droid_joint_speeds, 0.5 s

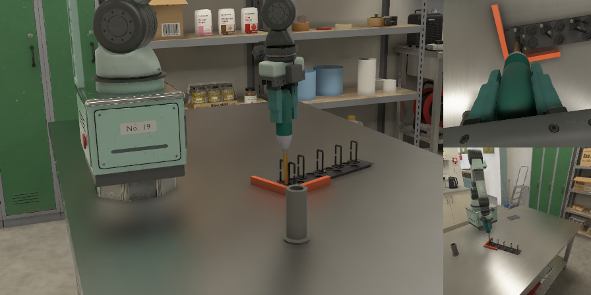R joints 26 26 3 136 4 16 40, 313 -158 175, 5 2 -100, 92 38 5, 36. Camera -203 -1332 449, 29 92 -26, 95 -31 -3

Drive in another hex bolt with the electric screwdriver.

[0.00, 0.03, 0.00, 0.00, 0.00, -0.03, 0.00, 0.73]
